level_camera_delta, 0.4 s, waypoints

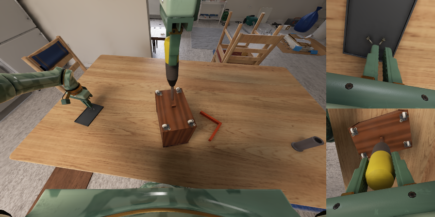R 21 151 284, -1 100 -1, -13 0 99, 37. L -453 525 408, 0 100 0, -96 -1 27, 9. Base. Head 0 54. Camera 561, 0 81 59, 100 0 0

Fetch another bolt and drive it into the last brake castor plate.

R500499500500500501463 L500506498500501500501 E500499
